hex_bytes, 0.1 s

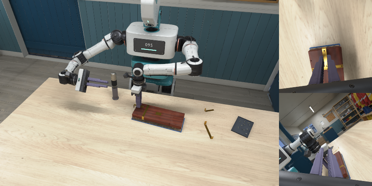R -189 679 933, 97 0 -24, -17 71 -69, 13. L 0 856 960, 1 100 0, 33 0 95, 11. Base. Camera 938, 0 62 78, 100 0 0

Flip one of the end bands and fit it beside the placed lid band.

800800800800800800E5F7FA80283780A7FE809FF1800800800
